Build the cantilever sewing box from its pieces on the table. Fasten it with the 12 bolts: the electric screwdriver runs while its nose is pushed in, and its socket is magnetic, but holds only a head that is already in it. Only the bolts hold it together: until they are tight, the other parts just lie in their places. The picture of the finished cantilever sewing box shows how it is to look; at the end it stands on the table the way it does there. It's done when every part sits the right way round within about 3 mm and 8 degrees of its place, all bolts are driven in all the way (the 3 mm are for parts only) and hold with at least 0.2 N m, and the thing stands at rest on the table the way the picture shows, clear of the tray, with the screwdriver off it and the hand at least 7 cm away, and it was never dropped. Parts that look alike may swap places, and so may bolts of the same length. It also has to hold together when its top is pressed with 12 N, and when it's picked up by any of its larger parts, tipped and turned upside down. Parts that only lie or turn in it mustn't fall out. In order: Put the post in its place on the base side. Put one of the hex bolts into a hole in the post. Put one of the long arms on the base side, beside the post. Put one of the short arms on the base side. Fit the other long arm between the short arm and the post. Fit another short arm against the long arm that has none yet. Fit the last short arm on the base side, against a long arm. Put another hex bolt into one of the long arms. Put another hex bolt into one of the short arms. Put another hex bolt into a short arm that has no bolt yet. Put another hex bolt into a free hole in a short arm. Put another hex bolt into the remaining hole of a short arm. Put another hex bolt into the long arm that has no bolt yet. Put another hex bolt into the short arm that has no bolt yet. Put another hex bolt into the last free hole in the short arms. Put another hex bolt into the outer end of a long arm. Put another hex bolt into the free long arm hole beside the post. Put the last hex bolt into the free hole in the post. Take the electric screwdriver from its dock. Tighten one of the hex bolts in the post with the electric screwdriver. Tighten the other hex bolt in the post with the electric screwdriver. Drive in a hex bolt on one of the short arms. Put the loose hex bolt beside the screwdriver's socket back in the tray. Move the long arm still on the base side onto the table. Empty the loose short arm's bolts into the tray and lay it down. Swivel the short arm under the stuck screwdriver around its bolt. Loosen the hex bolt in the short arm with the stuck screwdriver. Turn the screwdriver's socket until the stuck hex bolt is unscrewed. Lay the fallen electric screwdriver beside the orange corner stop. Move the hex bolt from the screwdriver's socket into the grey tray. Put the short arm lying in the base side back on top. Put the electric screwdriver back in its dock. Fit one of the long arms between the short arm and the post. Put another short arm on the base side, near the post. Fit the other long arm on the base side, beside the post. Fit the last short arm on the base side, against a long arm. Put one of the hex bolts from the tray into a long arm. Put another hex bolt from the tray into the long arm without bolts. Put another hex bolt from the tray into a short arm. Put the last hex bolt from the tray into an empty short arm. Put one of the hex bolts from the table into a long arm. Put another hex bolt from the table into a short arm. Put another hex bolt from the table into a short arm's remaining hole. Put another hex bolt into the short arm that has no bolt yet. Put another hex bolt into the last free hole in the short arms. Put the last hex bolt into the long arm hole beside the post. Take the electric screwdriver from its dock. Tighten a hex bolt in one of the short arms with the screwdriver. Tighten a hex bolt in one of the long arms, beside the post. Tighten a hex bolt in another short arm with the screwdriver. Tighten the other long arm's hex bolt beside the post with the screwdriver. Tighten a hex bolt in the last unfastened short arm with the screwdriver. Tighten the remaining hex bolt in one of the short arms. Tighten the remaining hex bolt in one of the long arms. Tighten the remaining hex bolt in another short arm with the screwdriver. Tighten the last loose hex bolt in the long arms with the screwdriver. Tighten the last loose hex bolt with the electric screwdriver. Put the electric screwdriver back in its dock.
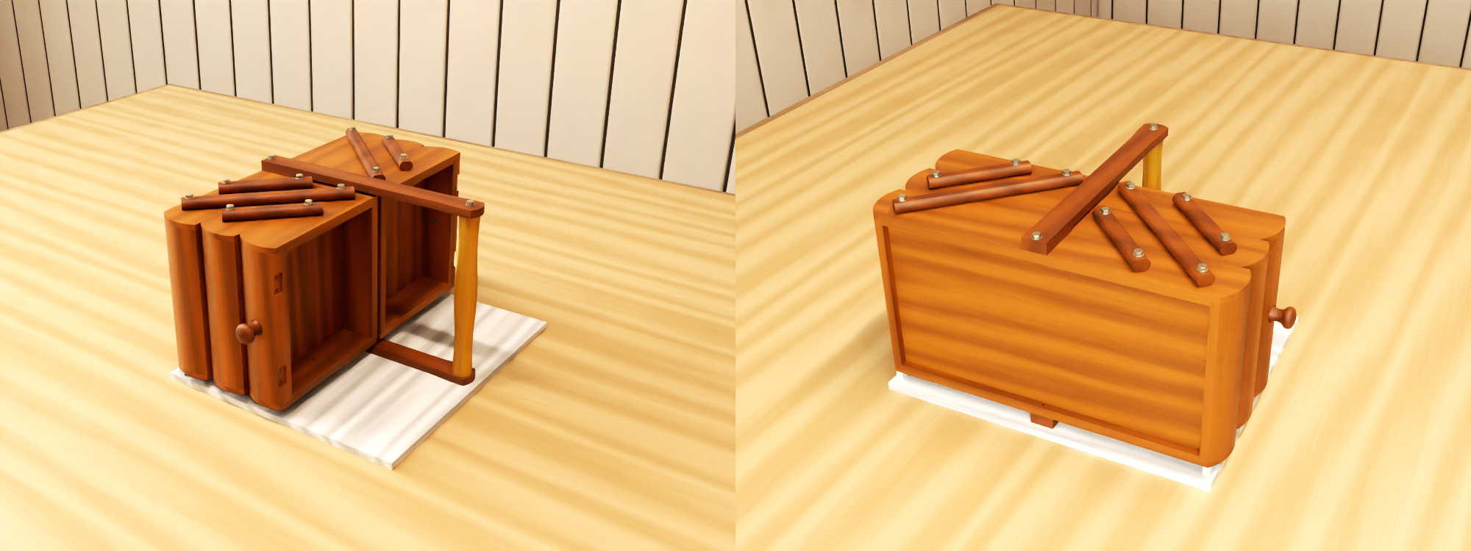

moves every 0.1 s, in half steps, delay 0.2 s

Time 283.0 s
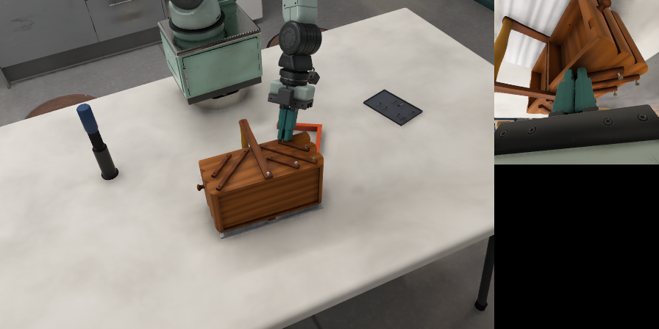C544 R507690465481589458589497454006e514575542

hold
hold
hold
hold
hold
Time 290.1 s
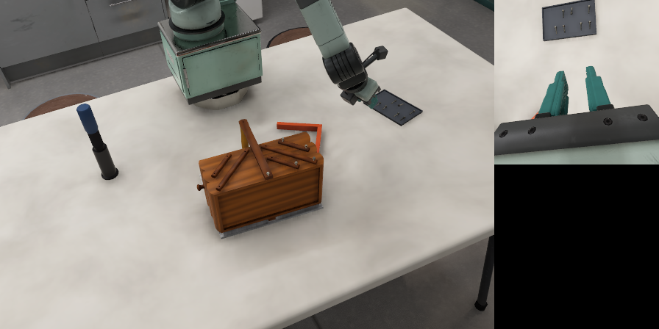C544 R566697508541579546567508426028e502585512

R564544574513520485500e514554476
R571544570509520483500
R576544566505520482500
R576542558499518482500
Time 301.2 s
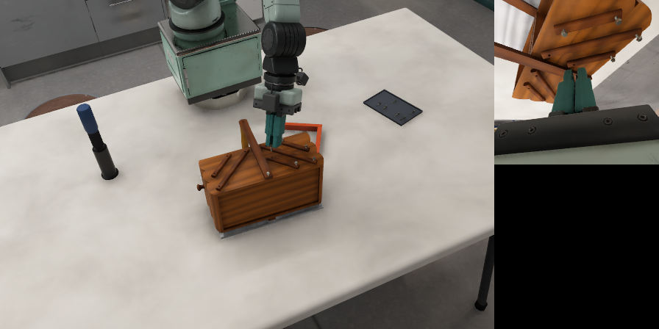C544 R500683451486591461588494454006e502570530

hold
hold
hold
R500502500
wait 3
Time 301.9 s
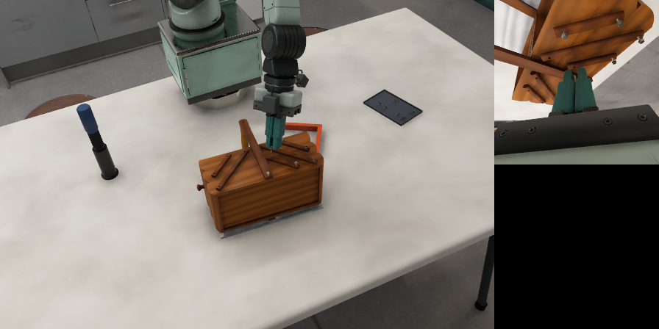C544 R500683451486591461588494454006e502571530

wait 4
R500504500499500501500
R501510501497500500500
R501512501497500500500
R500510500496500501500
R500508500
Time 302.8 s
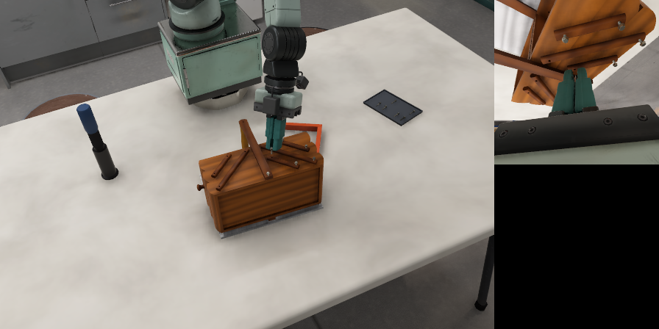C544 R500685452486590460588493454006e504572530

R500508500
R499508501
R500506500
R500504500
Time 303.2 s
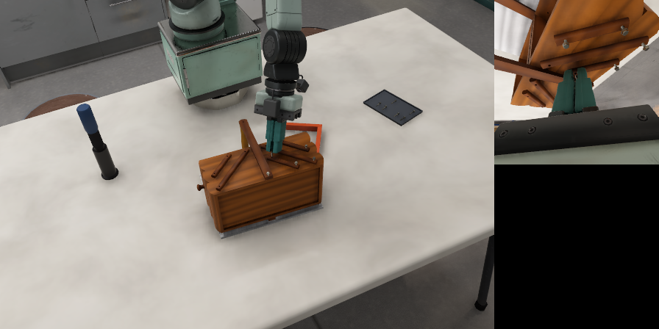C544 R500687452485590459588493454006e505573530

R500504500
R500504500
R500504500
R500504500
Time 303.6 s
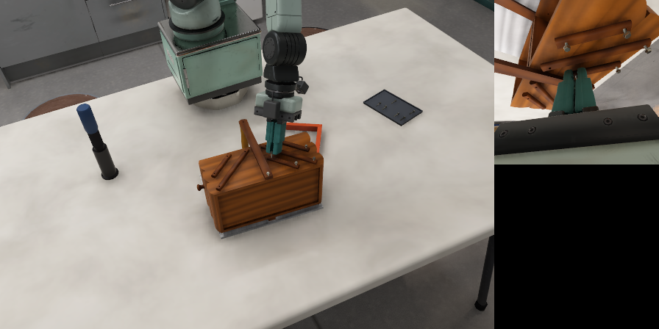C544 R500688452485590459588493454006e506574530

R500504500
R500504500
R500506500
R500506500
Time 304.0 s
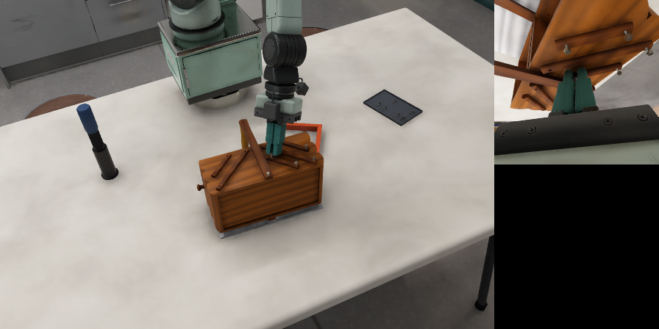C544 R500689452485590458588493454006e506574529

R500504500
R500504500
R500504500
R500500500
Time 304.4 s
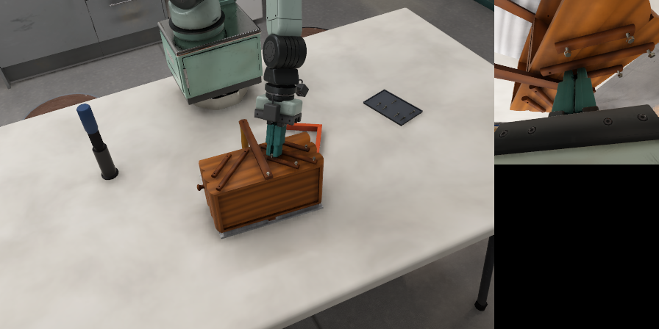C544 R500690452485590459588493454006e506575529

hold
hold
hold
hold
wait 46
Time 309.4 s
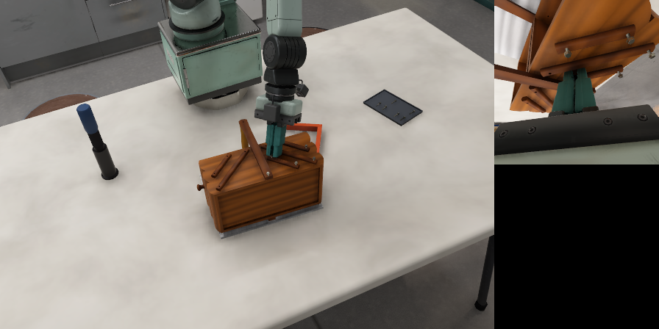C544 R500690452485590459588493454006e506575529

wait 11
R500500500500500500514
R500500500500500500507
hold
hold
hold
hold
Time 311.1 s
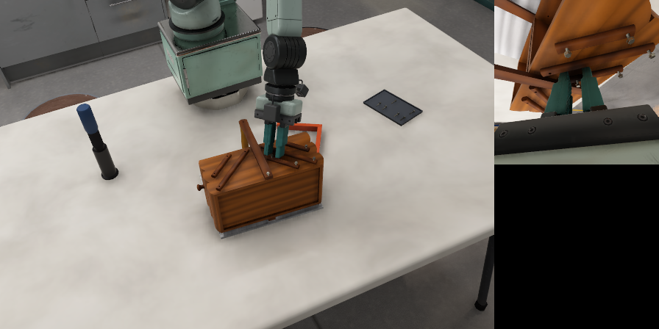C544 R500690452485590459588493454013e506575529

R500498500
R501484501
R506466503500498500500
R529456517504492499500
R555454533507484499540
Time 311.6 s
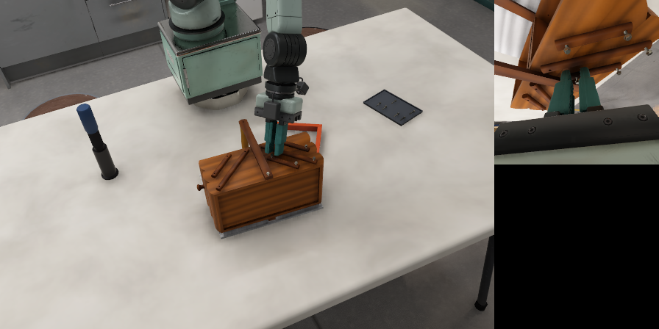C544 R501686452486590458589493454013e505573531

R576464546509476497540
R589478554510474496540
R594492557511472498536
R591506557513472499500
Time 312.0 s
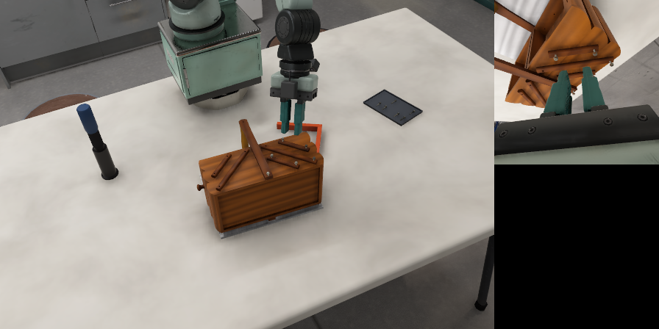C544 R516678462494593463595494469034e503566539

R589518557510472499500
R589526554510474499500
R589534554511474500500
R589540554511474500500
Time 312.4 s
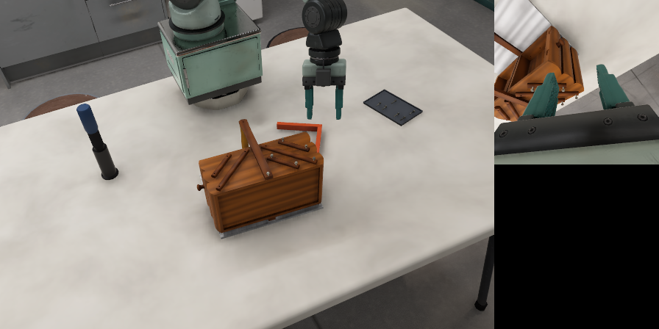C544 R536681474501595470599495489056e506568541

R586544554511474500500
R585544552511474500500
R585544552510472502500
R583542551510474502500
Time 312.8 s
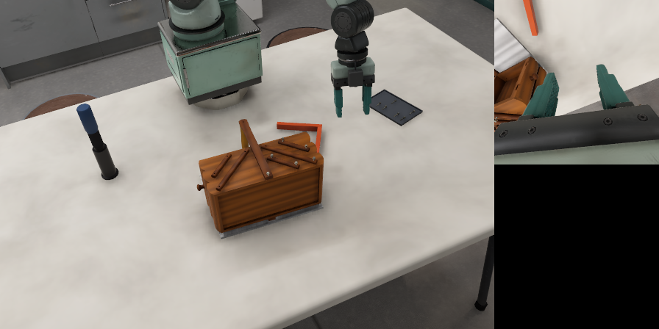C544 R555691486505598479600497508056e513575540

R585544552511474503500
R585542552511474503500
R584542555508472503500
R582542552508474503500
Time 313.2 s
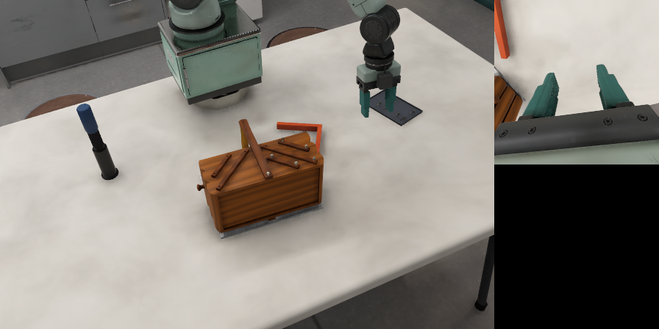C544 R573700498506599488596498528056e522586540

R582542552510474505500
R582542552510474505500
R579542549507476504500
R573540546507476504500
